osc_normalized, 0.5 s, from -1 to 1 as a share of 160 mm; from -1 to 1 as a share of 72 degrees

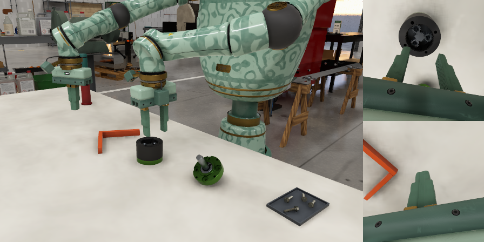R 546 -269 102, 0 0 -100, 52 -85 0, 0. L 463 34 93, -4 1 -100, -100 9 4, 43. Base. Camera 915 600 367, -66 -68 -33, -72 69 3

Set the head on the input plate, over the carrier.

[-0.004, -0.029, -0.003, 0.000, 0.000, 0.000, 1.00, 0.076, 0.522, 0.144, -0.003, 0.186, -0.407, 0.09, 0.000, 0.000, 0.000]
